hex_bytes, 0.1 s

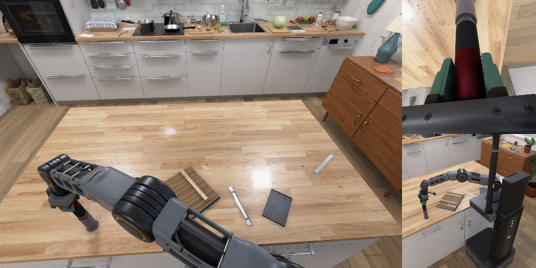R -449 631 334, -25 97 -1, 6 1 -100, 35. Base. Camera 829, 0 68 73, 100 0 0

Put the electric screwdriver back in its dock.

800800800800800800683800800800
